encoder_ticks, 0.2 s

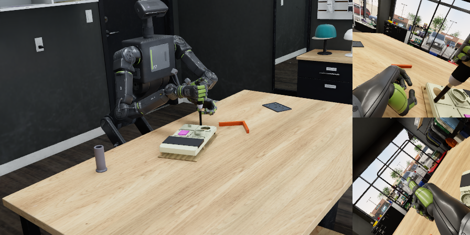R joints 20 28 -18 109 -16 -30 133, 612 -202 237, 75 65 9, 65 -76 8, 0, tips 65 95 80, 22 32 68, 5 28 63, -11 27 63, -28 40 72. L joints 52 1 -80 87 -13 -74 143, 546 -157 72, 53 -65 -54, -80 -59 -7, 2, tips 17 -35 106, 19 -59 108, 6 -43 74, -10 -40 66, -21 -39 60. Torso joints 338. Base. Camera 1712 -1724 731, -62 71 -32, 76 64 -6
2280,2361,1848,3293,1871,1703,3566,0,65,95,80,22,32,68,5,28,63,-11,27,63,-28,40,72,2642,2056,1133,3036,1898,1202,3679,2,17,-35,106,19,-59,108,6,-43,74,-10,-40,66,-21,-39,60,338,0,0,2048

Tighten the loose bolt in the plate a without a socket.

2284,2370,1850,3294,1894,1693,3571,0,64,96,80,22,35,62,5,33,58,-12,30,57,-28,40,70,2642,2056,1133,3037,1898,1201,3678,2,18,-35,106,19,-59,108,6,-44,74,-10,-40,65,-21,-39,60,338,0,0,2048
